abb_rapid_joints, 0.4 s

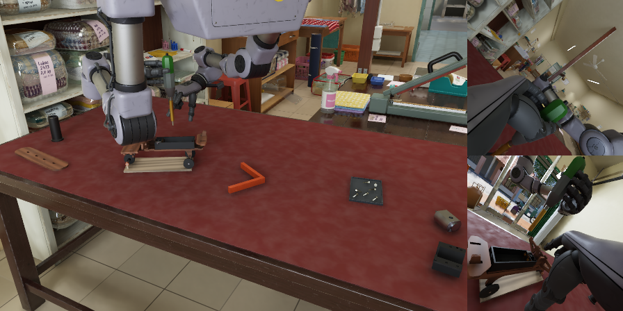R joints 29 -2 60 60 -102 -97, 483 -62 912, -11 42 -90, -23 87 44, 71, tips 15 -12 123, 26 105 125, 5 44 74, -11 40 66, -27 38 59. L joints 1 1 108 90 -83 18, 393 8 1108, -50 -87 0, -87 50 -4, 27, tips 15 -24 124, 22 -66 125, 5 -66 125, -12 -66 122, -31 -62 109. Torso joints 593. Base. Camera -769 480 1391, 77 -47 -43, -53 -85 -1
T_ROB_R: MoveAbsJ [29.3,-2.4,60.3,60.0,-102.1,-96.7], vmax, fine, tool0;
T_ROB_R: g_MoveTo 71.5;
T_ROB_R: Set_thumb [14.8,-12.3,122.7];
T_ROB_R: Set_index [25.8,104.7,124.7];
T_ROB_R: Set_middle [5.0,43.7,73.9];
T_ROB_R: Set_ring [-11.3,40.0,65.7];
T_ROB_R: Set_little [-27.1,37.8,59.3];
T_ROB_L: MoveAbsJ [1.4,0.9,108.3,90.1,-82.5,17.7], vmax, fine, tool0;
T_ROB_L: g_MoveTo 26.9;
T_ROB_L: Set_thumb [15.3,-24.3,124.4];
T_ROB_L: Set_index [22.2,-66.1,125.2];
T_ROB_L: Set_middle [5.0,-66.4,125.0];
T_ROB_L: Set_ring [-12.5,-66.2,121.7];
T_ROB_L: Set_little [-31.2,-61.9,109.1];
Set_torso [592.5];
Set_base [0.0,0.0,0.0];

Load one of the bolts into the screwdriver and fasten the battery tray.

T_ROB_R: MoveAbsJ [27.9,-2.5,61.0,59.8,-101.7,-97.3], vmax, fine, tool0;
T_ROB_R: g_MoveTo 71.4;
T_ROB_R: Set_thumb [14.9,-12.4,122.7];
T_ROB_R: Set_index [26.1,104.9,124.7];
T_ROB_R: Set_middle [5.0,43.7,74.0];
T_ROB_R: Set_ring [-11.4,40.0,65.5];
T_ROB_R: Set_little [-27.1,37.8,59.5];
T_ROB_L: MoveAbsJ [1.2,-0.8,107.4,88.7,-83.0,16.6], vmax, fine, tool0;
T_ROB_L: g_MoveTo 12.4;
T_ROB_L: Set_thumb [20.1,-58.5,112.1];
T_ROB_L: Set_index [20.2,-45.6,118.4];
T_ROB_L: Set_middle [5.0,-59.3,122.9];
T_ROB_L: Set_ring [-13.5,-62.2,120.7];
T_ROB_L: Set_little [-31.0,-61.9,109.1];
